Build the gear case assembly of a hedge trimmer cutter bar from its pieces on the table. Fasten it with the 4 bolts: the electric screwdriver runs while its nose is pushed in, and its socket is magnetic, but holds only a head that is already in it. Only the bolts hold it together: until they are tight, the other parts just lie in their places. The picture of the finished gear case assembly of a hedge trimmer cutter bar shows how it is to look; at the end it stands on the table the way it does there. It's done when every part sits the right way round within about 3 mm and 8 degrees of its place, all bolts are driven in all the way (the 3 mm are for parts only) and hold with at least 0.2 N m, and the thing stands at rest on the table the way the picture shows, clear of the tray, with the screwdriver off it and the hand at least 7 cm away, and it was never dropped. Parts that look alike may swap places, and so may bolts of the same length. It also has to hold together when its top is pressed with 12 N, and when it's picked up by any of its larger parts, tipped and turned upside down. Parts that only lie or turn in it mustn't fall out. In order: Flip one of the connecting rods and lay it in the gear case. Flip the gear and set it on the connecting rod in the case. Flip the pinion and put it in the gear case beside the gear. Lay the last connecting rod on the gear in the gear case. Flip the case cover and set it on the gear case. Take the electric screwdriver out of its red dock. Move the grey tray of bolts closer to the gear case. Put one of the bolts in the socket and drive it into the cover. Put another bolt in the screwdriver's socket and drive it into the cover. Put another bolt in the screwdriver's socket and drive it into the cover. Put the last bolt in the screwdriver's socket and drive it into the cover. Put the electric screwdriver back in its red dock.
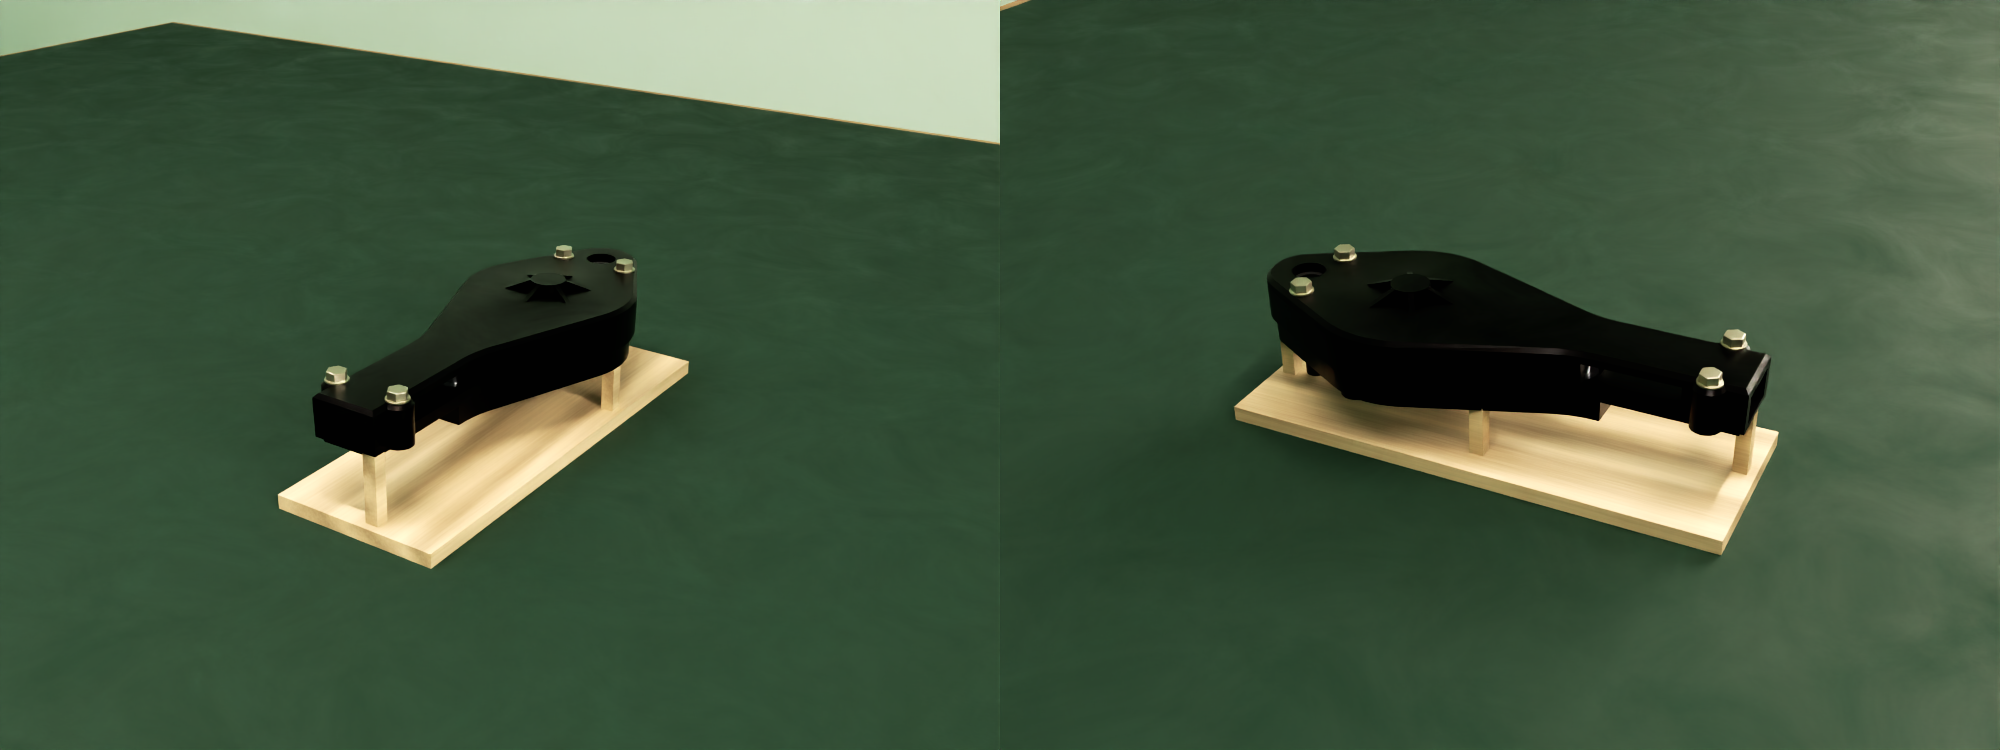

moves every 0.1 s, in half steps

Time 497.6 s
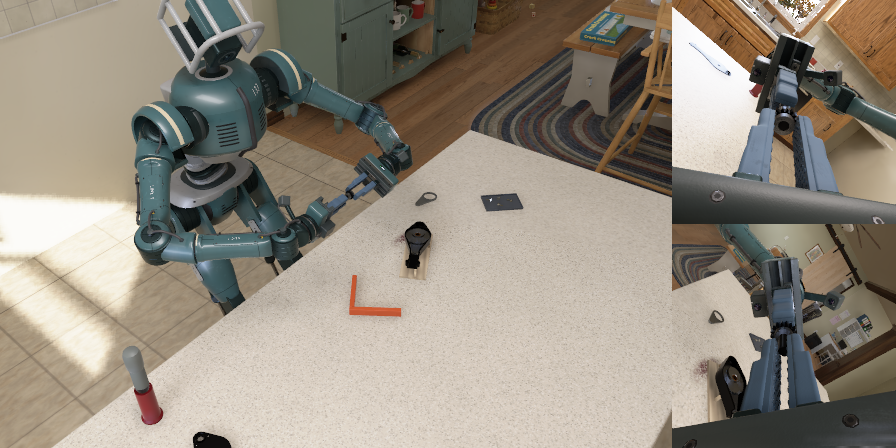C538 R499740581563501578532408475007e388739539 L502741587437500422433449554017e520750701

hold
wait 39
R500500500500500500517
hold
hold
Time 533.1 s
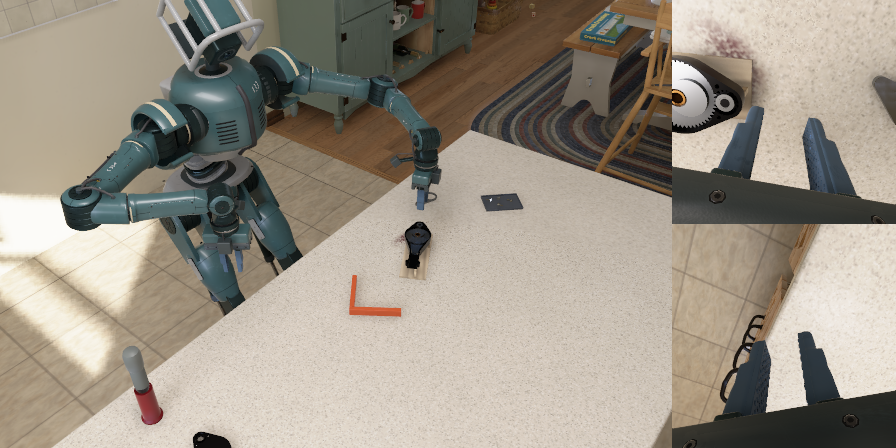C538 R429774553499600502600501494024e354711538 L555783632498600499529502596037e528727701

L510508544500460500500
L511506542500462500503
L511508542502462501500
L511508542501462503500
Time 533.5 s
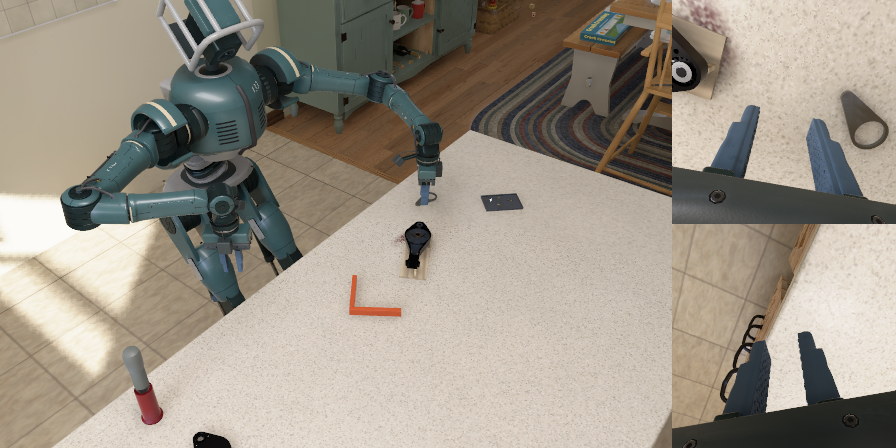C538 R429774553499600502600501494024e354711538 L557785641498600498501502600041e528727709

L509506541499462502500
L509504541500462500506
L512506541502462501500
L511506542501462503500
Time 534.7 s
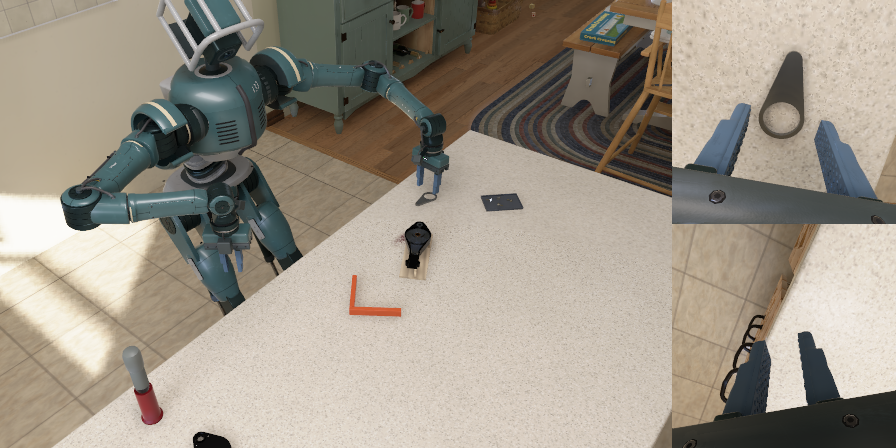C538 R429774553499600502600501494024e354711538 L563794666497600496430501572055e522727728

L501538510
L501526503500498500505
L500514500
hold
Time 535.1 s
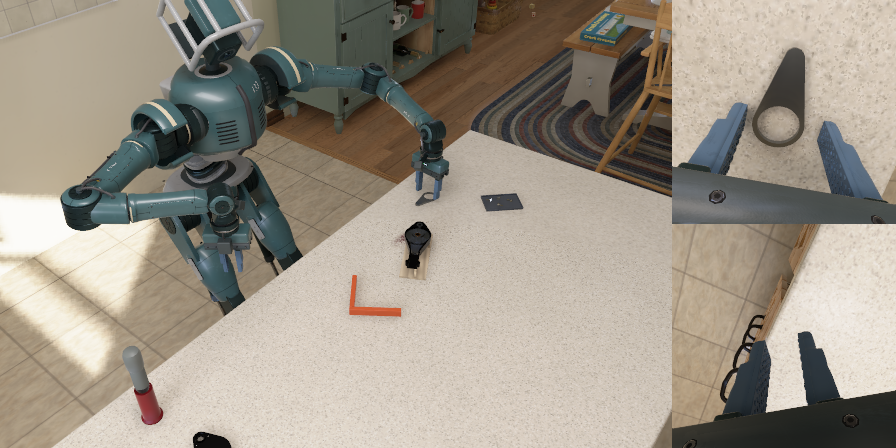C538 R429774553499600502600501494024e354711538 L563799667497600497429500570060e522728728

L500500500500500500497
hold
hold
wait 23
L501502498
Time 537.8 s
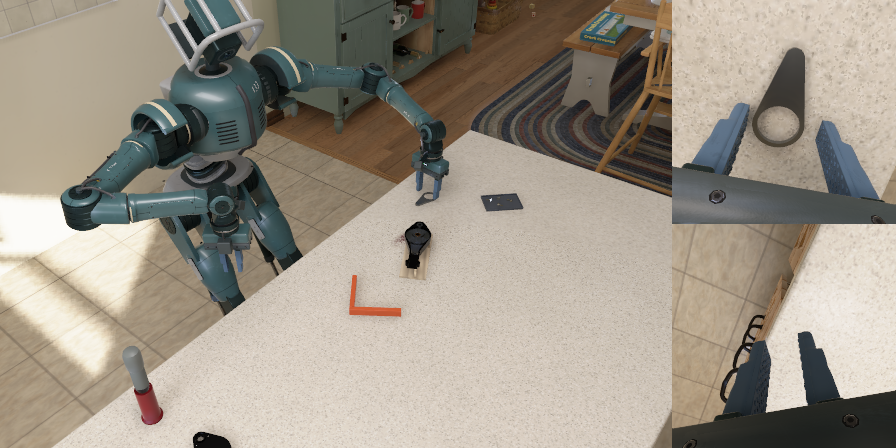C538 R429774553499600502600501494024e354711538 L563799667497600497429500570057e522728728

L502506497
L502512497
L503518499
L502518501
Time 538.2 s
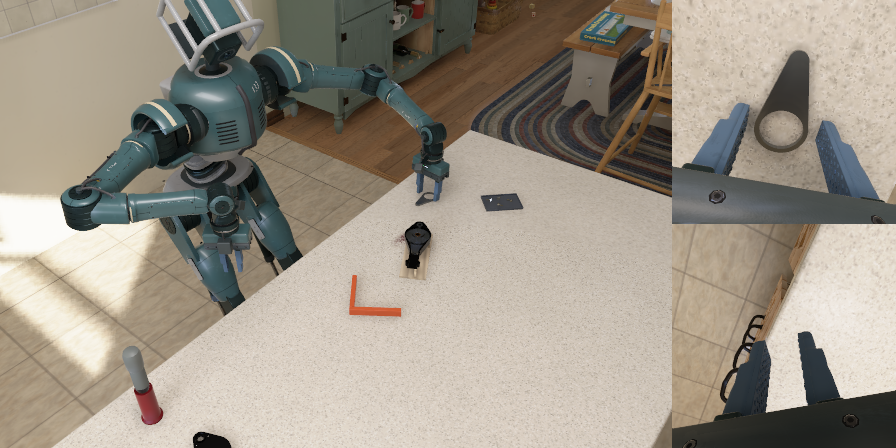C538 R429774553499600502600501494024e354711538 L563800667497600497429500570057e522729727

L500512500
hold
hold
L500500500500500500460
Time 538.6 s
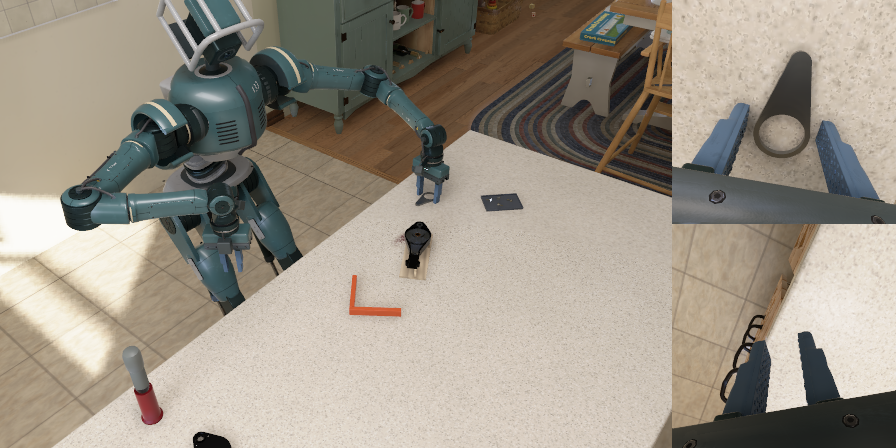C538 R429774553499600502600501494024e354711538 L563802666497600497429500570057e522730727

L500500500500500500460
L500500500500500500460
L500500500500500500460
L500498500500500500490
L500498500500500500490
L500500500498500499490
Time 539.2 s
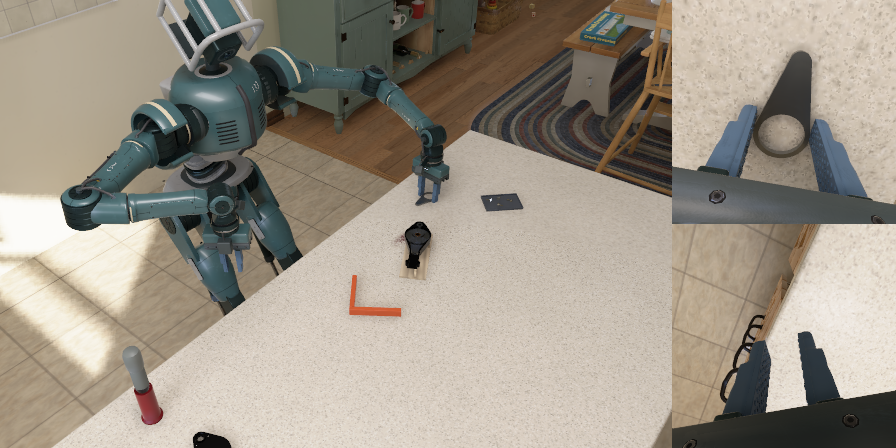C538 R429774553499600502600501494024e354711538 L563802667497600497429500570045e522730727

L500500500
hold
hold
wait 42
L500490500
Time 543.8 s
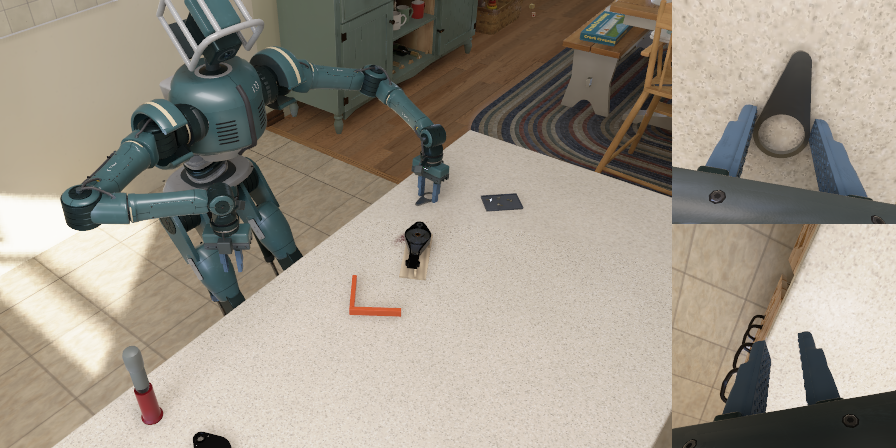C538 R429774553499600502600501494024e354711538 L563802667497600496429501570045e522730727

L500476500
L501450498500498500500
L500428493
L495422471502492501500
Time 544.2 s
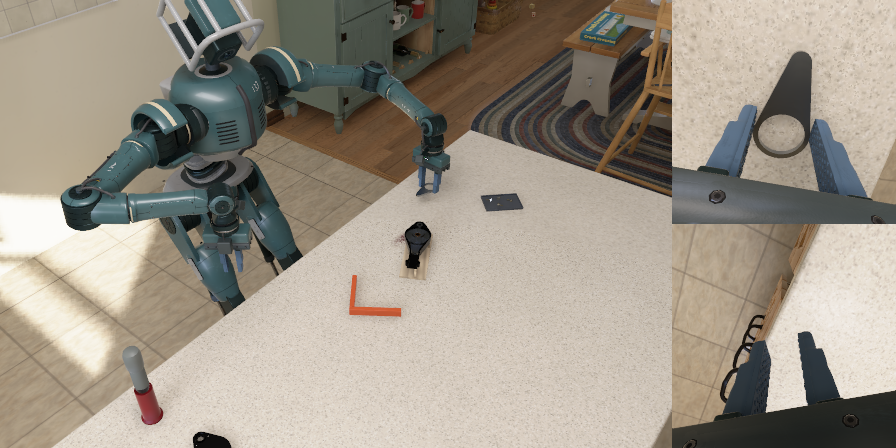C538 R429774553499600502600501494024e354711538 L563793666497600496428501570045e522727728

L489432446502484501500
L484452421502478501500
L480468407501474498500
L477482401501474498500
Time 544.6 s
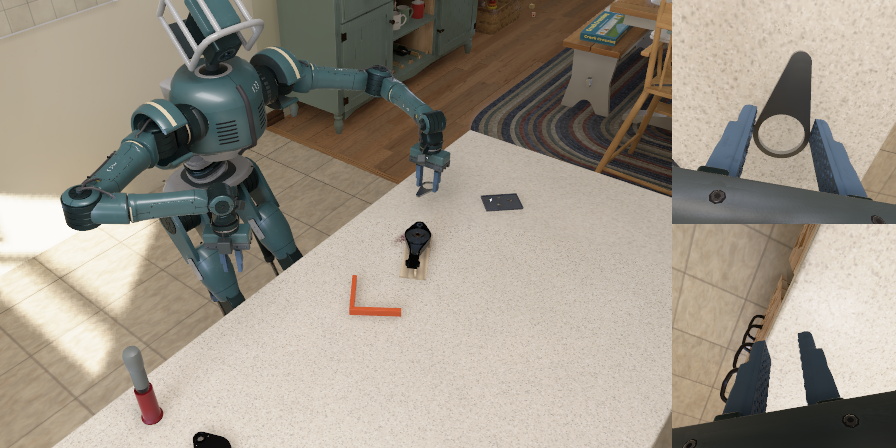C538 R429774553499600502600501494024e354711538 L560782651498600497419500559045e526726719

L477486398500472500500
L474488399500472500500
L475490401501472498500
L475492401503472499500
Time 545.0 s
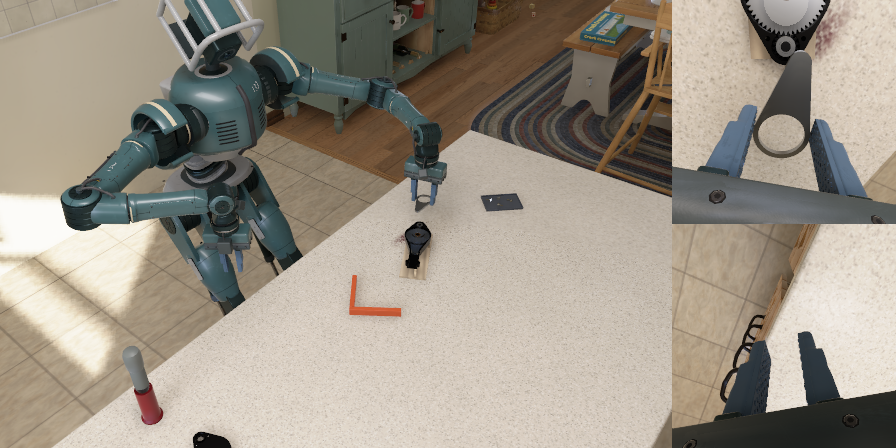C538 R429774553499600501600501494024e354711538 L555780631499600497409500541045e528728701

L476494402500472500500
L477500410500476500500
L481510422500478500500
L487524442500484500500
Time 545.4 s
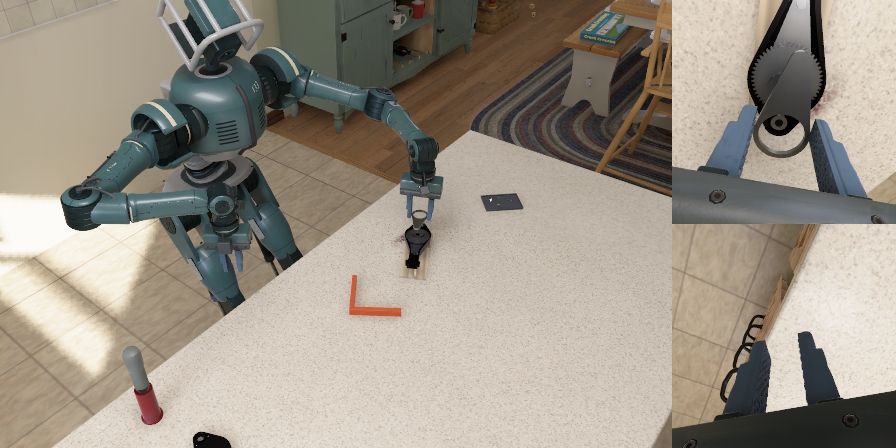C538 R429774553499600501600501494024e354711538 L549781610498600498403499522045e526728683

L494536465500490500500
L498540485
L497536493
L498522496
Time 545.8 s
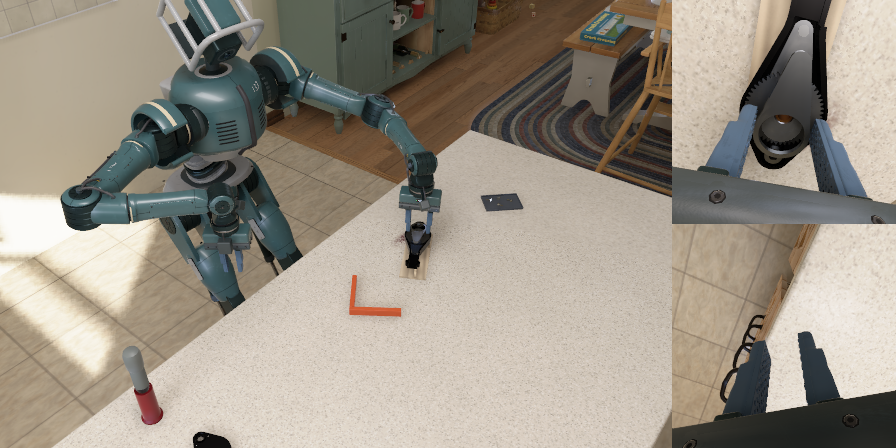C538 R429774553499600502600501494024e354711538 L549787607498600498402499520045e524731678

L500508500
hold
hold
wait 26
L498502499
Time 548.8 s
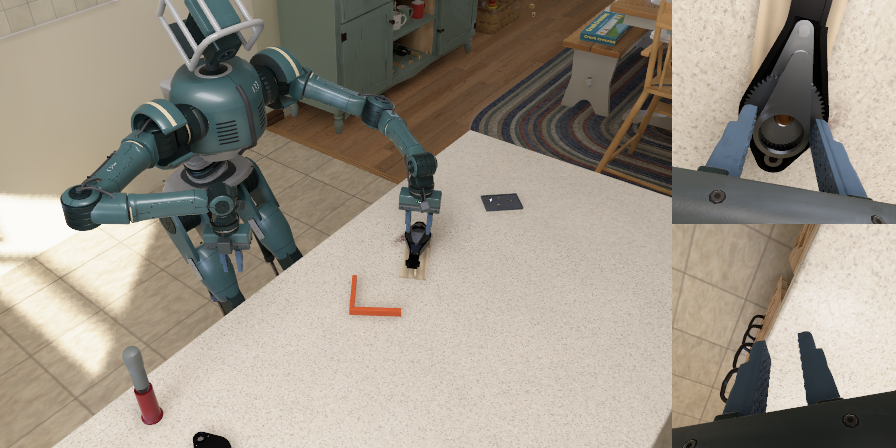C538 R429774553499600502600501494024e354711538 L549789607499600498402499520045e524732678

L498506499
L498508499
L500508500
L500506500
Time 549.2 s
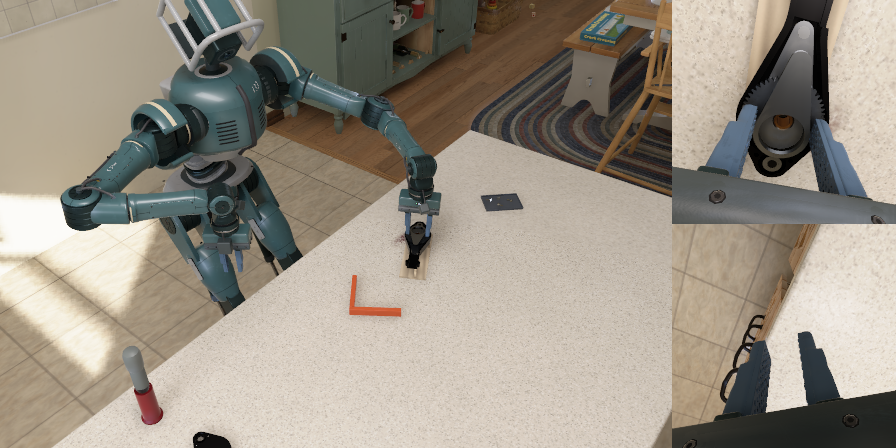C538 R429774553499600502600501494024e354711538 L549790607499600498402499520045e524732677

hold
hold
hold
hold
hold
L500500500
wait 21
L500502500
L500506500
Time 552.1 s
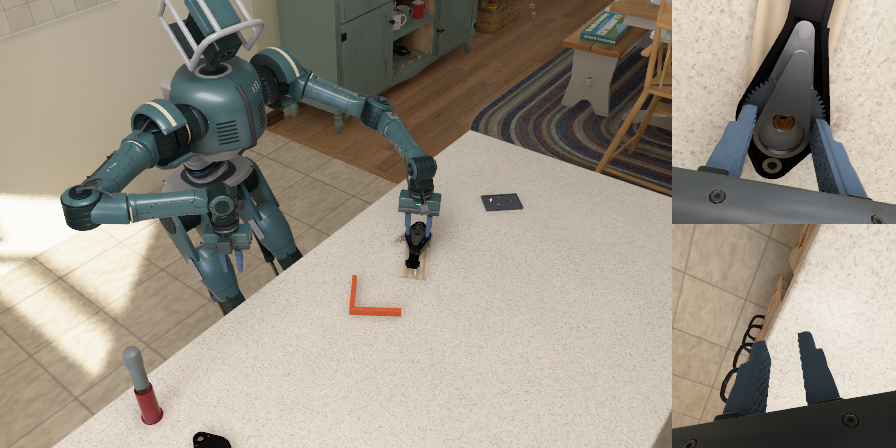C538 R429774553499600502600501494024e354711538 L549791607499600498402499520045e524733677

L500508500
L500506500
hold
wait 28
L500502500499498497500
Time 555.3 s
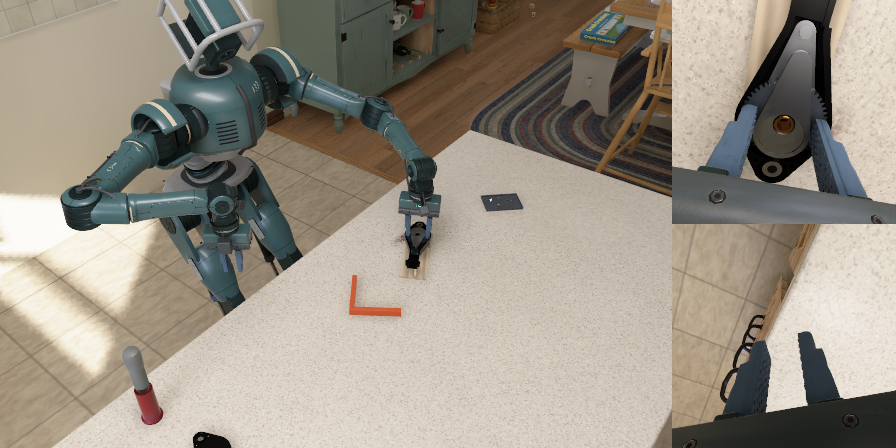C538 R429774553499600502600501494024e354711538 L549792607499600498402499520045e523733677

hold
hold
L500502500
hold
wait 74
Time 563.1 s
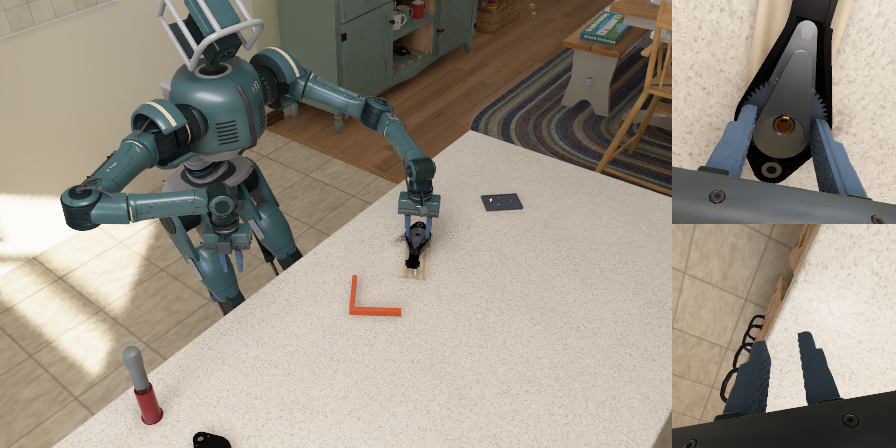C538 R429774553499600502600501494024e354711538 L549792607500600498402500519045e523733678

L500502500501500498514
L500502500501500498503
R500496500 L500498500
R500488500 L500488500
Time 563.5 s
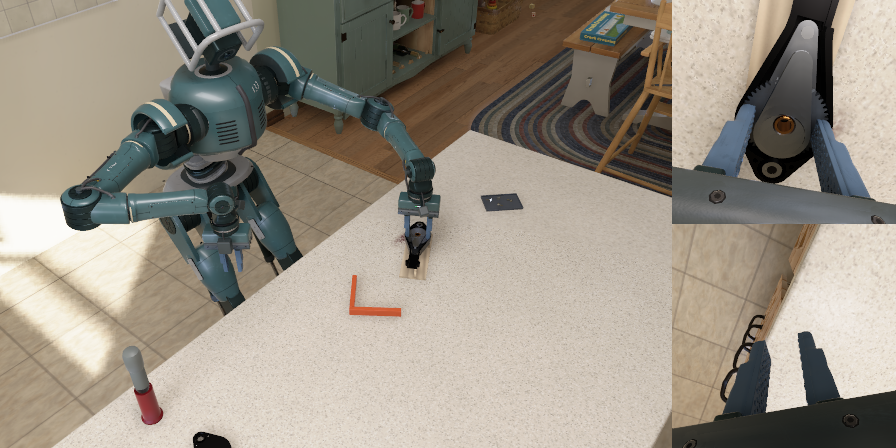C538 R429773553499600502600501494024e354711538 L549792607500600499402501519048e523733677

R502474501 L500472500
R502458501 L498454499
R502446501 L500450500
R502440501 L500460500
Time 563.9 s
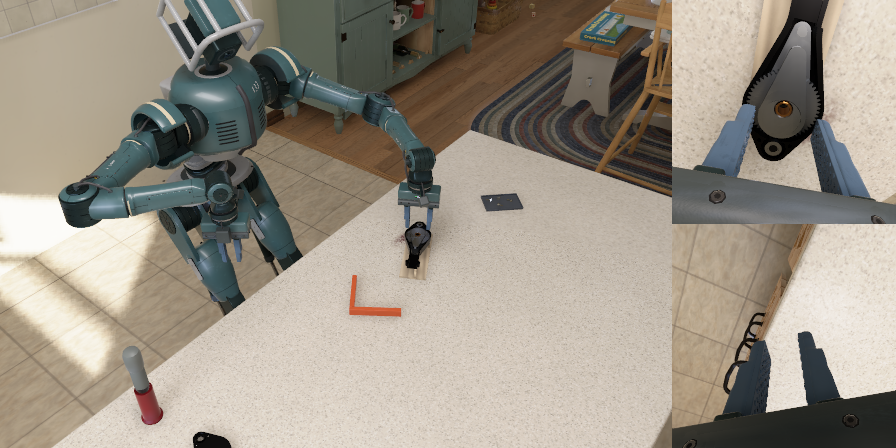C538 R429764553499600501600501494024e354709538 L549783607501600498402501519048e525730678

R501438503 L499476502
R500438500 L499490502
R498438496
R499438497
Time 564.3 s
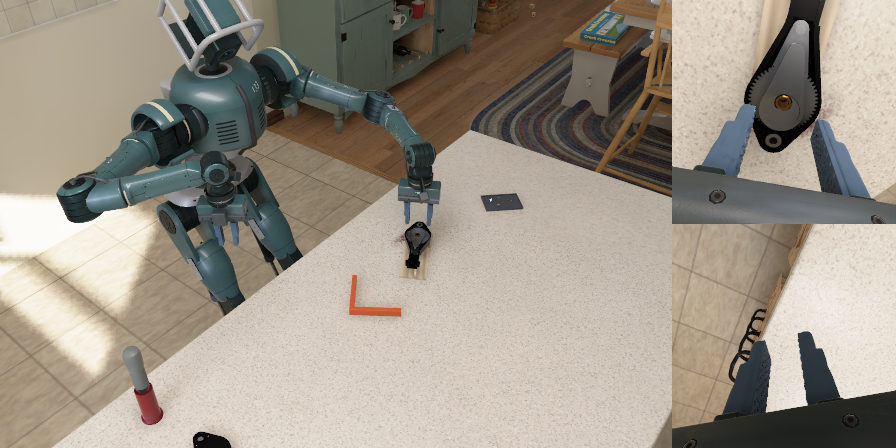C538 R429751553499600501600501494024e354706538 L549781607500600498402501519048e525729678

R500442500
R500458500
R500474500
R500488500
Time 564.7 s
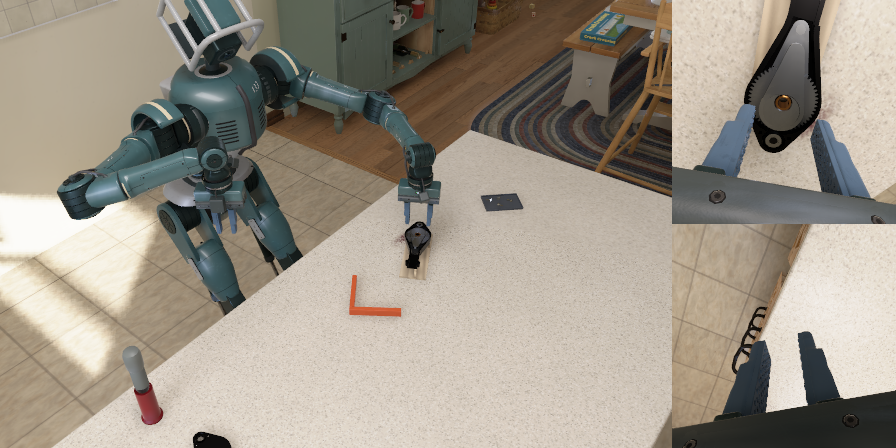C538 R429743553499600502600501494024e355703538 L549781607500600498402501519048e525729678

hold
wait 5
B499497501
B499494503
B498491505
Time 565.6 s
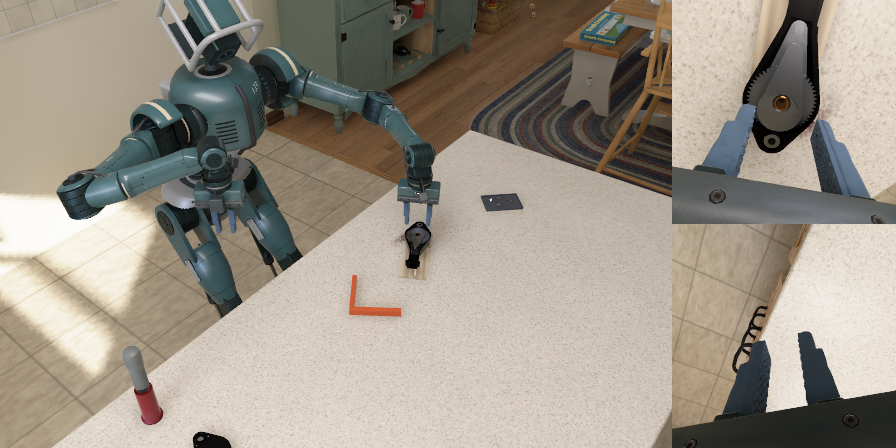C538 R428743552499600501600501494024e355703537 L548781607500600498402501519048e524729678

B498488506
B497485507
B497482508
B496480509
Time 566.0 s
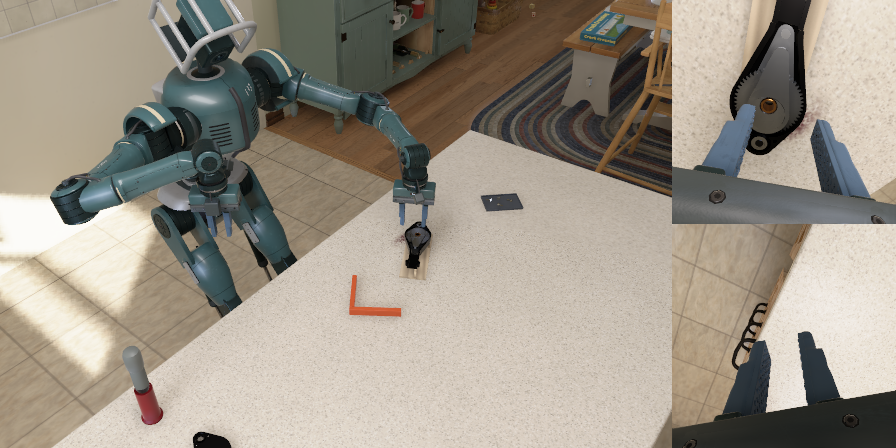C538 R426743549499600501600501496024e353703532 L544781606500600498401501517048e519729677

B495477511
B495475512
B495472513
B495470514
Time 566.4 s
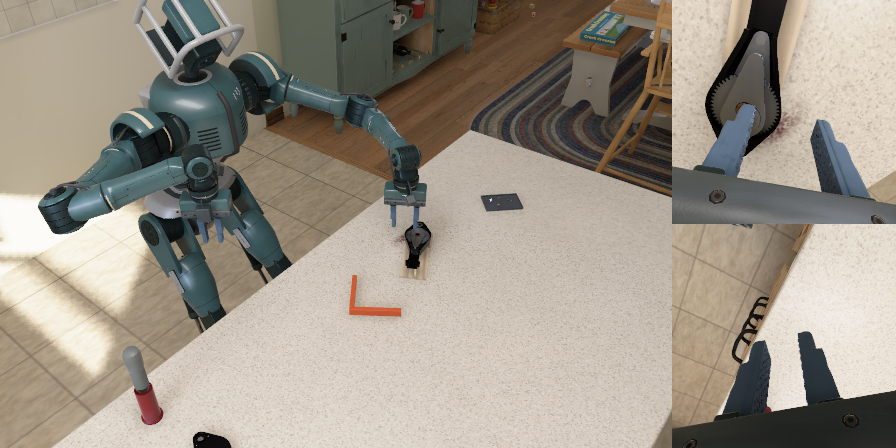C538 R422743544499600501600501499024e349703524 L539781604501600498401501514048e511729674

B494468515
B493466516
B493464517
B493463518
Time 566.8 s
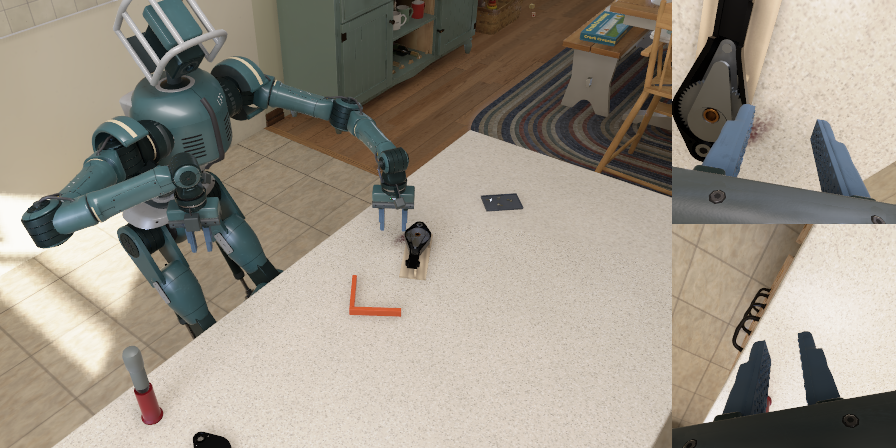C538 R417743536499600501600501504024e345703512 L531781601501600498400501509048e499729669

B493462518
B493461519
B493460519
B492459519
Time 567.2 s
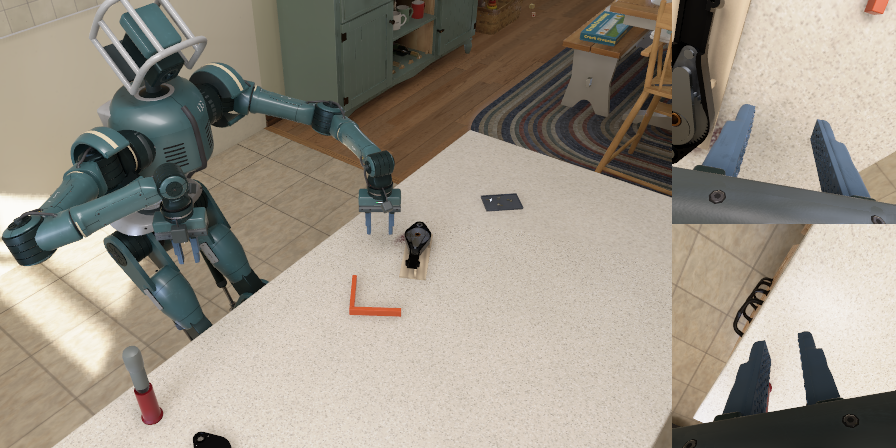C538 R410743525499600501600501510024e340703498 L520781597501600498400501503048e486729664

B492459519
B492458520
B493458520
B493458519
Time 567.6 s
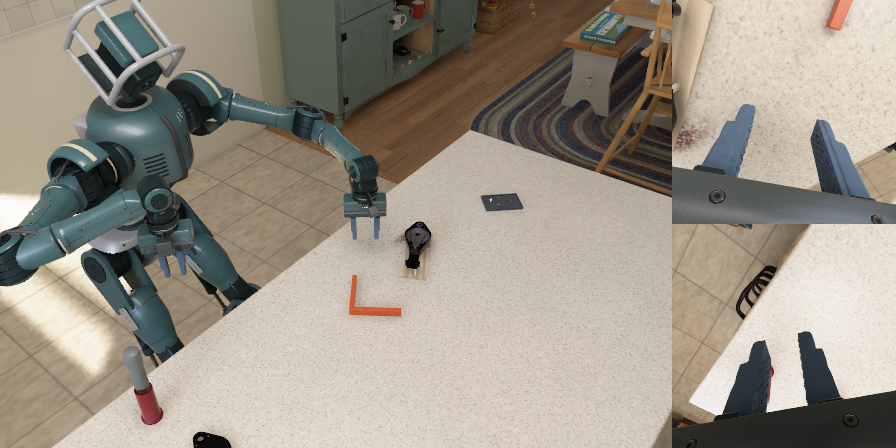C538 R405743514499600501599501515024e336703483 L510781592501600499400501497048e472729657

B492460519
B492460519
B492461519
B493461518
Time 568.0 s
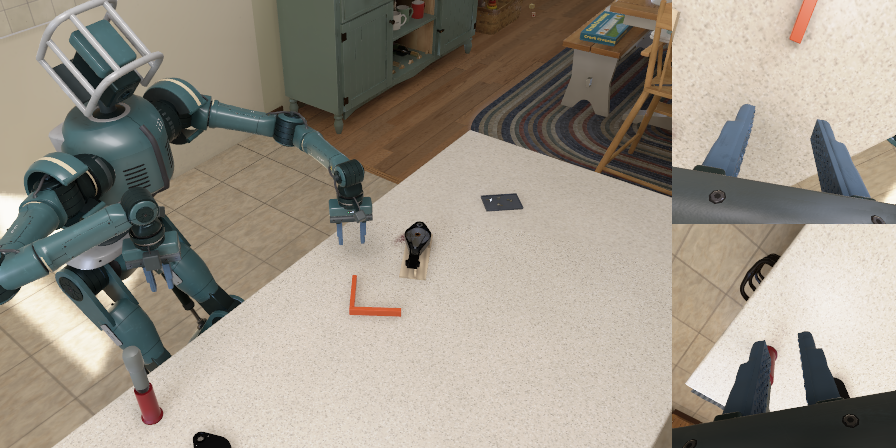C538 R400743503499600501598501521024e333703469 L501781587501600499400501492048e459729650

B493463518
B494465517
B494467516
B494468515
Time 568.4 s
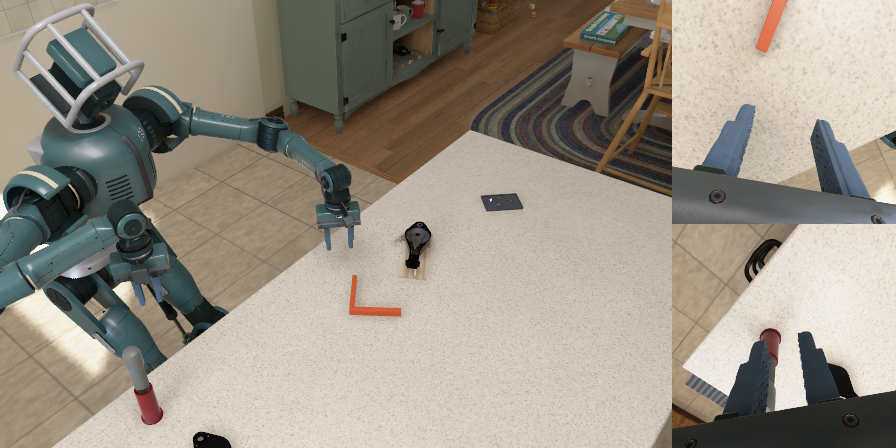C538 R396743493499600501597501526024e331703456 L493781582501600499401501487048e448729643

B494470514
B495472513
B495475512
B496477511
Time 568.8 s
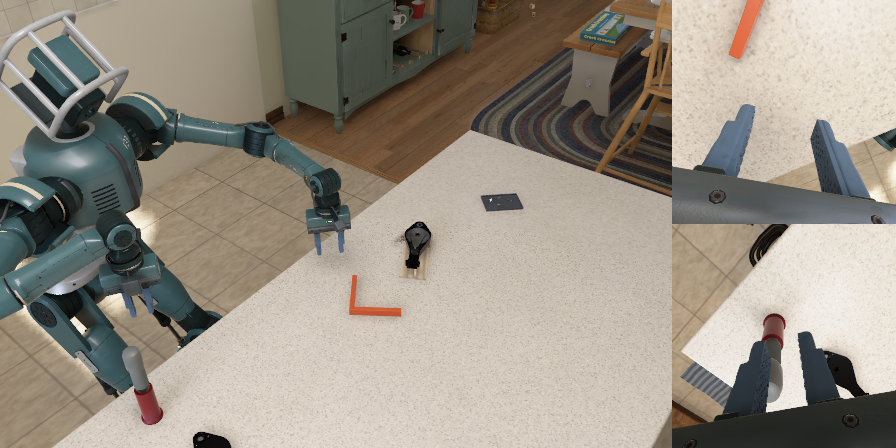C538 R394743485499600501596501529024e330703445 L487781578501600499401501483048e440729637

B496480509
B497483508
B497486507
B497488506
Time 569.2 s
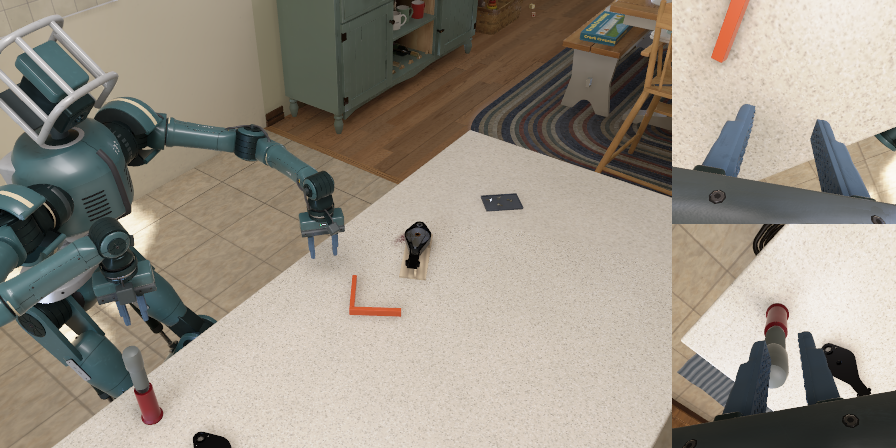C538 R392743480499600501595501532024e330703439 L483781575501600499402501481048e434729633

B498491504
B499494502
hold
hold
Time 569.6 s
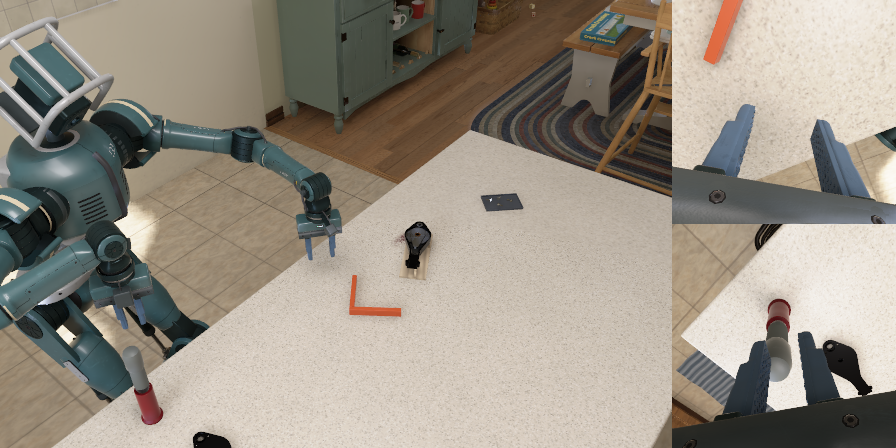C538 R391743478499600501595501533024e329703436 L481781574501600499402501480048e432729631

hold
hold
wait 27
R500500500500500500504
R507500493500498500500
